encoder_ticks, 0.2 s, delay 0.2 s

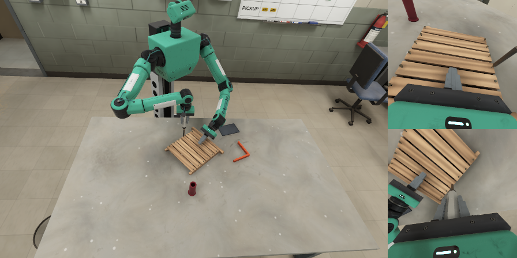R joints 65 59 -69 125 -100 97 -77, 461 -264 188, -1 0 -100, -64 -77 1, 27. L joints 48 5 -69 70 84 -44 131, 581 -218 42, 0 -83 -56, -100 0 0, 0. Torso joints 643. Base. Camera 1141 -926 1127, -46 51 -73, 69 72 8
2792,2715,1265,3467,908,3152,1173,27,2595,2099,1263,2850,3003,1545,3542,0,643,0,0,2048

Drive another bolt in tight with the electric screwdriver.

2787,2714,1262,3463,901,3146,1170,14,2595,2097,1257,2841,2997,1542,3545,0,642,0,0,2048
